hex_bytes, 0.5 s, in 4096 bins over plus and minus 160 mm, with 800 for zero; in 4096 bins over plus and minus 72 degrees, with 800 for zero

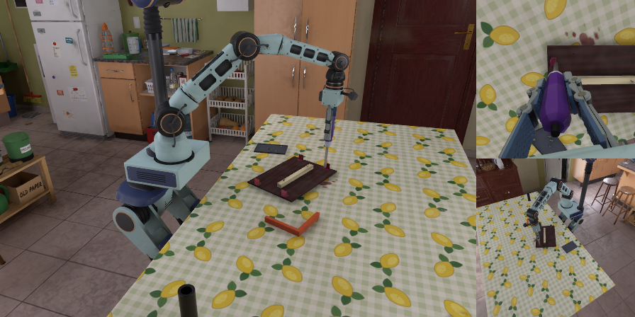R 346 554 1362, -3 100 -2, -48 -3 -88, 28. Base. Camera 726, -1 43 90, 100 3 0

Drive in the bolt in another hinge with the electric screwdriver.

8267DF7D07D48007FFFD3800800800
